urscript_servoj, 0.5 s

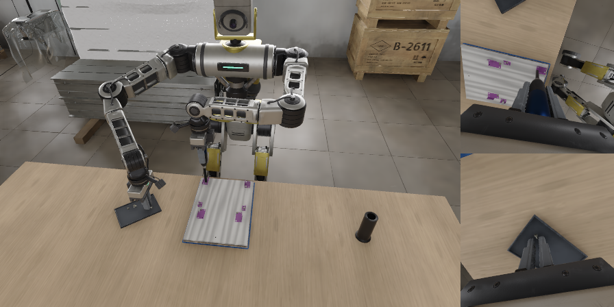R joints 76 44 -99 80 -97 70 -52, 496 -260 782, 0 0 -100, 100 1 0, 9. L joints 84 2 -88 94 -96 92 4, 359 -74 915, 0 0 -100, -100 -4 0, 31. Torso joints 394. Base. Camera 1140 176 1590, -76 -15 -63, -17 99 -3
servoj([1.3332, 0.7605, -1.7286, 1.3996, -1.6859, 1.2222, -0.9146]) # right
rq_move(234) # right
servoj([1.4668, 0.0395, -1.5433, 1.6363, -1.6719, 1.6028, 0.0612]) # left
rq_move(184) # left
set_torso([0.394])
set_base([0.000, 0.000, 0.0000])

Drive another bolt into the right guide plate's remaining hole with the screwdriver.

servoj([1.3175, 0.7515, -1.7315, 1.3822, -1.6918, 1.2061, -0.9182]) # right
rq_move(233) # right
servoj([1.4554, 0.0407, -1.5554, 1.6317, -1.6846, 1.5906, 0.0563]) # left
rq_move(254) # left
set_base([0.000, 0.000, 0.0003])
